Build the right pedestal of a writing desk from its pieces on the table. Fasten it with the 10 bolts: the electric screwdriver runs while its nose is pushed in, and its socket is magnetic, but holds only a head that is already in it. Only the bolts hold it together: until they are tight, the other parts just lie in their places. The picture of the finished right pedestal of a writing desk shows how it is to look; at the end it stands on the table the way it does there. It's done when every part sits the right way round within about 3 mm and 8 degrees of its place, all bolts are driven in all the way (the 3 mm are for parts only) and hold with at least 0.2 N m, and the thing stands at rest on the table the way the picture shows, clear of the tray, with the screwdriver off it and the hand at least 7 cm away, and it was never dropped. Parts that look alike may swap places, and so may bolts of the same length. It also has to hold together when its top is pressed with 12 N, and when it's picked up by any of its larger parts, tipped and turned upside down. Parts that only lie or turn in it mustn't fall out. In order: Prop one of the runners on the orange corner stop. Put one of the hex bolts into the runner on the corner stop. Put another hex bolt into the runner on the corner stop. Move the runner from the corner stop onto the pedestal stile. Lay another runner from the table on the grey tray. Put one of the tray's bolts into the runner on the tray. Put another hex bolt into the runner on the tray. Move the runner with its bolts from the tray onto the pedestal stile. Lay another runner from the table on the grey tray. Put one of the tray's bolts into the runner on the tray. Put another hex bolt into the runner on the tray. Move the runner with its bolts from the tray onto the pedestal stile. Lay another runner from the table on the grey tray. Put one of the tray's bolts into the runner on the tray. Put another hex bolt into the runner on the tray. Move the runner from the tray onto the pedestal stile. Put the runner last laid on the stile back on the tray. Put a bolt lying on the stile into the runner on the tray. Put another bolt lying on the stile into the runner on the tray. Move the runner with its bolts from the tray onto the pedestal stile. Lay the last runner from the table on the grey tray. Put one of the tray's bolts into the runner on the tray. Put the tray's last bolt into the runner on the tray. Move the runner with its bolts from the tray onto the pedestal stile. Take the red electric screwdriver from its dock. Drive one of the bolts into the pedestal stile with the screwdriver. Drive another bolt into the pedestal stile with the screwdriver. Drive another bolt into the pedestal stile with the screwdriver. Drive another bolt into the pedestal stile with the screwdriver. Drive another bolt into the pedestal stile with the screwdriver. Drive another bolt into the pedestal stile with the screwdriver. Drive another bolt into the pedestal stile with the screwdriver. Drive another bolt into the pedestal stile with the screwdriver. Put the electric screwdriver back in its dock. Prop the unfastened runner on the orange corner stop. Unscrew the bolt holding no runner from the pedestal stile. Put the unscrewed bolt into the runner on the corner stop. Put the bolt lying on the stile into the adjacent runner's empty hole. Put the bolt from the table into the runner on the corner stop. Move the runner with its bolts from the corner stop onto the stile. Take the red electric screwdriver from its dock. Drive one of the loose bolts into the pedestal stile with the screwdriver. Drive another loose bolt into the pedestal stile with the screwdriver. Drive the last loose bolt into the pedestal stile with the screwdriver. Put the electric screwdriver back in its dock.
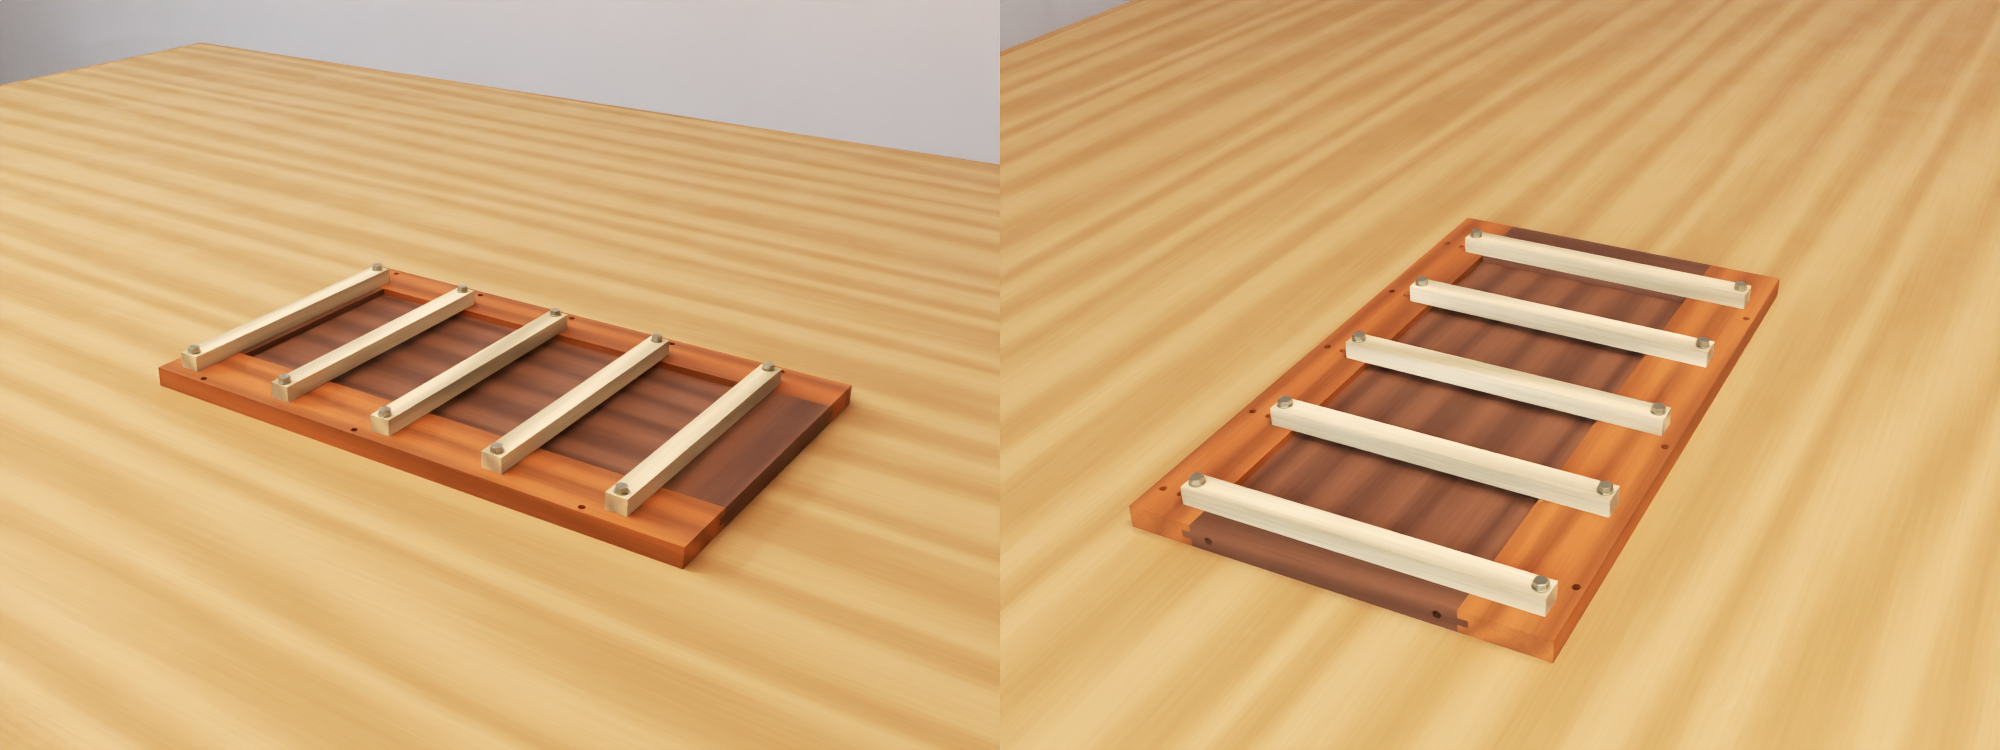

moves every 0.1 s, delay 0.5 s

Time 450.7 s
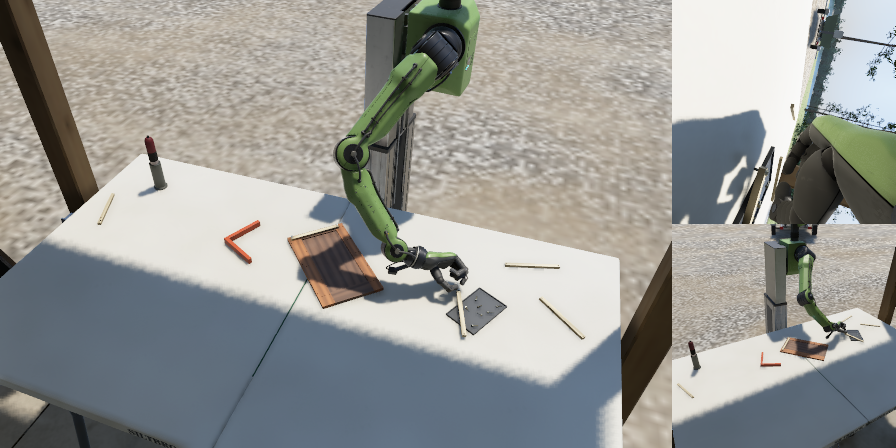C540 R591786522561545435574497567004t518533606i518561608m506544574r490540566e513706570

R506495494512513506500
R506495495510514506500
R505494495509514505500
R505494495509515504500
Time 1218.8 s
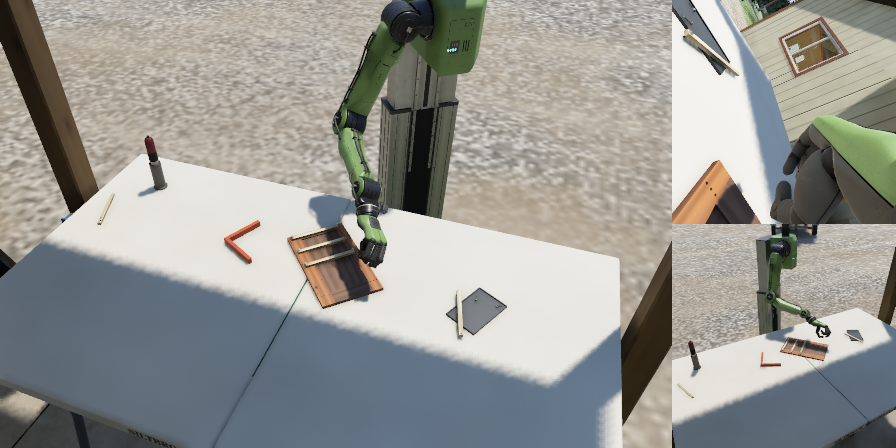C540 R519774531467581451540465415002t517535606i518560608m507543574r490541566e511726646

R470499502502516492500
R470499502502516492500t500499500
R471499502501517492500t500499500i500499500
R472500502501517493500t499500500
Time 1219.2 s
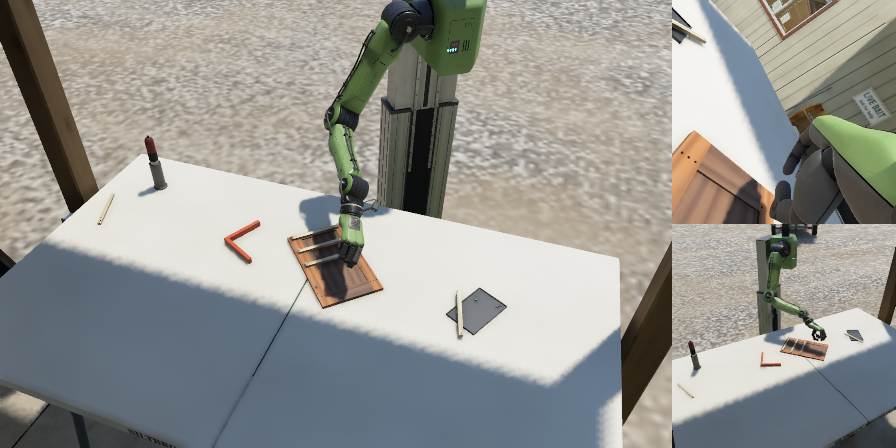C540 R505774532468588465515468406002t518534606i518560608m507543574r490541566e506722643

R473500502500516493500t500501500
R473500502499516493500
R473499502499517493500
R473499502498517493500
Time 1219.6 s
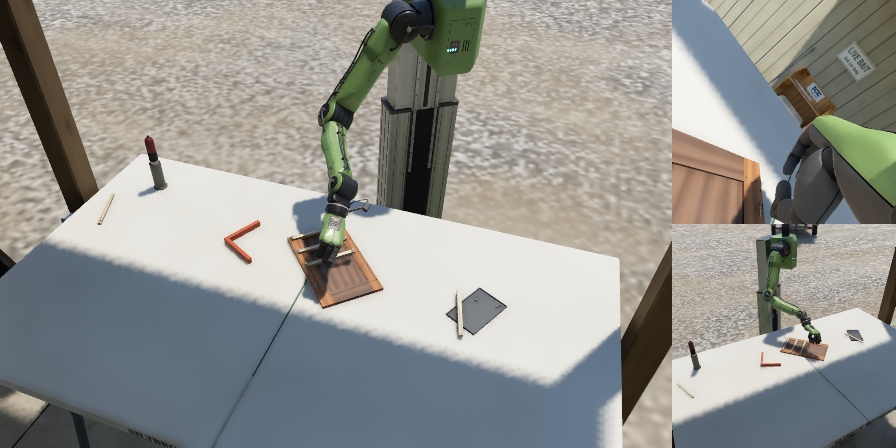C540 R492775534472593475487470405002t518534606i518560608m507543574r490541566e502719641

R473499503497516493500
R474499503496516493500
R477499503497515494500
R479499502497513495500
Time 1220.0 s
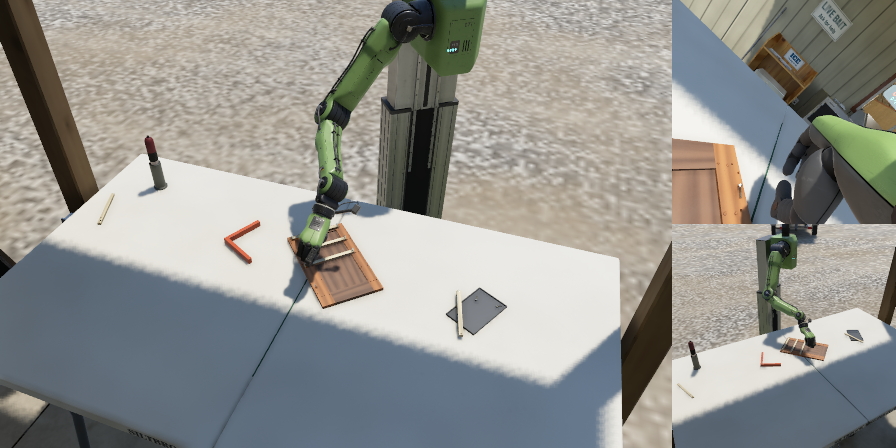C540 R482775535476595480464472411001t517535606i518559608m507543574r490541566e500717639

R484499501497510496500
R489499501498507497500
R495499501499504499500
hold
